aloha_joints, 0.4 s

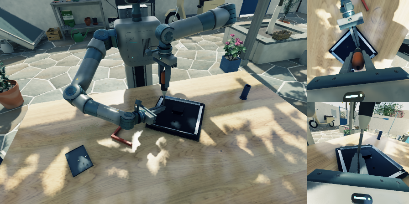R joints 64 31 -80 85 -37 65 -89, 525 37 80, -47 84 -28, 87 49 0, 3. L joints 116 23 -100 108 -67 83 15, 520 46 248, 0 0 -100, -92 -38 0, 36. Torso joints 607. Base. Camera 1224 -180 743, -74 17 -64, 25 97 -3
[2.026, 0.393, -1.747, 1.888, -1.169, 1.455, 0.255, 0.28, 1.125, 0.532, -1.403, 1.483, -0.648, 1.135, -1.547, 0.02, 0.607, 0.000, 0.000, 0.000]

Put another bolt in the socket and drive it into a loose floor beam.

[2.027, 0.392, -1.746, 1.886, -1.166, 1.458, 0.254, 0.00, 1.123, 0.537, -1.399, 1.467, -0.643, 1.154, -1.558, 0.13, 0.608, 0.000, 0.000, 0.000]
